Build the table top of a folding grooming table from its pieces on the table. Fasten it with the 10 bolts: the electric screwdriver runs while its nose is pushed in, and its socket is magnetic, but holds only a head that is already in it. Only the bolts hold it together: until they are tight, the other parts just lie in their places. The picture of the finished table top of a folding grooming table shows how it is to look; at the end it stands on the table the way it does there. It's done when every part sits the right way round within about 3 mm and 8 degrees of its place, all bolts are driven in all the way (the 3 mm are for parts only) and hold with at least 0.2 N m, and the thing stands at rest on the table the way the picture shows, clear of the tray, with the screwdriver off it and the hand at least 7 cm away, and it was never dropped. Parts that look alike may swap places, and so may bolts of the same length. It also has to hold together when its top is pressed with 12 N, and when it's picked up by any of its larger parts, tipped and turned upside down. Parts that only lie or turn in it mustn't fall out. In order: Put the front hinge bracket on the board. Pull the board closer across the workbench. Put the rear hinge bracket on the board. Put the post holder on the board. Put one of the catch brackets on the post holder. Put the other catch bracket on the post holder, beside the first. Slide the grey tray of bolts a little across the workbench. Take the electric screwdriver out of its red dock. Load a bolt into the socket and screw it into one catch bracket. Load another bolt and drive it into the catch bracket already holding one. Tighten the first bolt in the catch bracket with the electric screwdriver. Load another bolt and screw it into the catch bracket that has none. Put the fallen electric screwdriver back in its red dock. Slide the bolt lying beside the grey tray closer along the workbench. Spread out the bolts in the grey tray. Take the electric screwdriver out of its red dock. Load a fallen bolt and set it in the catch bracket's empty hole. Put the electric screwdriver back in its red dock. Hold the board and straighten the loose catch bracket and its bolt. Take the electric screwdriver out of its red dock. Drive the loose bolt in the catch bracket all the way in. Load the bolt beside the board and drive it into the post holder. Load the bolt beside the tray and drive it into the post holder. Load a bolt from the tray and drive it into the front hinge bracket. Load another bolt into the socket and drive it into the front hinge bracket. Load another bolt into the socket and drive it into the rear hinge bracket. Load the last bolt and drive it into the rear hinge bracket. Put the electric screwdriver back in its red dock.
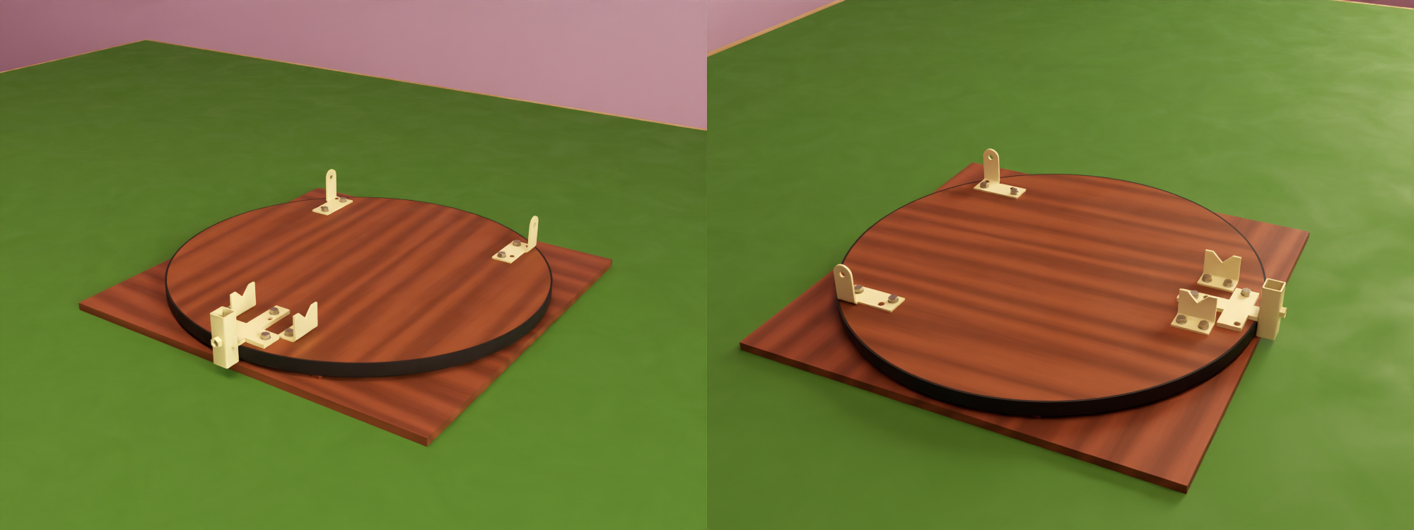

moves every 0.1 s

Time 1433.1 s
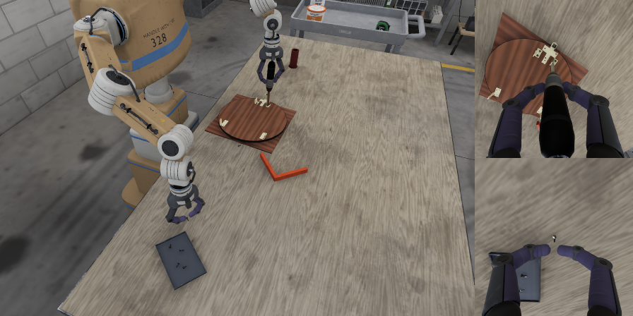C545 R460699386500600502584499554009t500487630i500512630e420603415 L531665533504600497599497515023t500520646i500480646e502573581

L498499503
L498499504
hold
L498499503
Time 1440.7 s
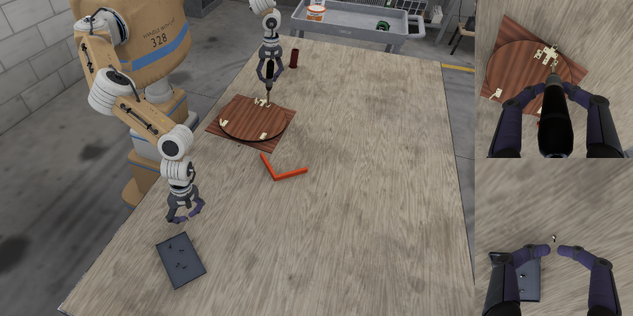C545 R460699386500600502584499554009t500487630i500512630e419603415 L531664533504600497599496515023t500520646i500480646e502572583

L499490500
L500486499
L501484499
L501487499
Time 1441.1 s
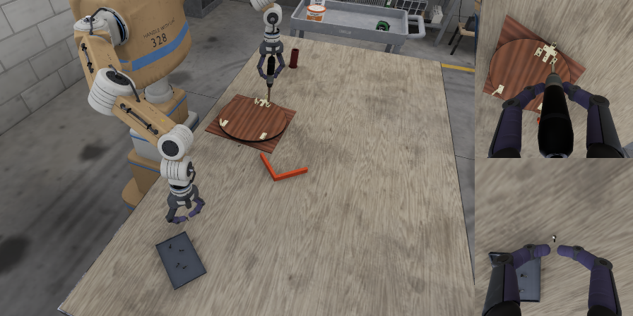C545 R460699386500600502584499554009t500487630i500512630e419603415 L531659532504600497599496515023t500520646i500480646e501570582

L500493501
hold
Lt500475489
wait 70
R499495502
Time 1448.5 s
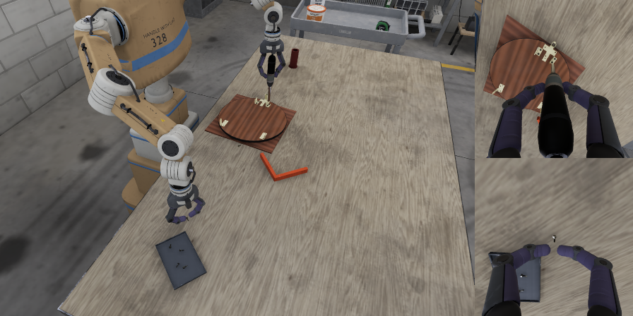C545 R460699386500600502584499554009t500487630i500512630e419603415 L531658532504600497599496515023t500520646i500480646e501570582

R498489502
R498481502
R498475503
R498471503
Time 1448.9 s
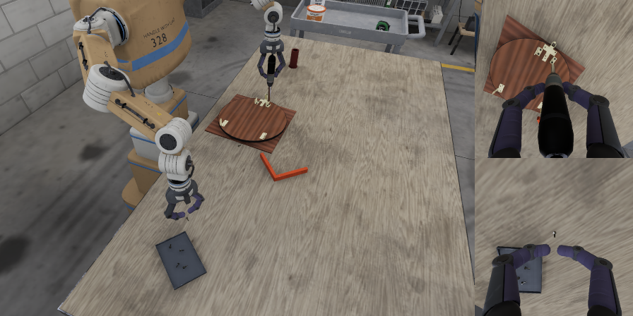C545 R460692386501600501584499554009t500487630i500512630e417598413 L531658532504600497599496515023t500520646i500480646e501570582

R499470502
R499474502
R499481502
R499489502
